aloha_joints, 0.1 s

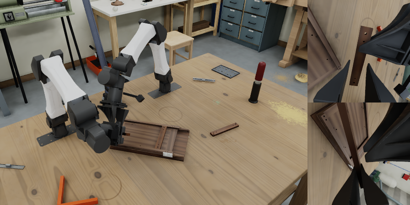R joints 4 14 102 61 34 -20, 350 -146 127, -2 83 -56, -42 50 76, 9. L joints 68 16 100 25 101 -107, 313 -135 135, 41 -51 -76, 2 -82 56, 35. Camera 1027 -464 782, -67 47 -58, 59 81 -2
[1.191, 0.281, 1.737, 0.437, 1.764, -1.863, 0.47, 0.071, 0.239, 1.773, 1.062, 0.594, -0.342, 0.12]

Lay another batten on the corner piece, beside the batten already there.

[1.193, 0.314, 1.722, 0.416, 1.766, -1.860, 0.47, 0.071, 0.239, 1.773, 1.062, 0.593, -0.342, 0.07]
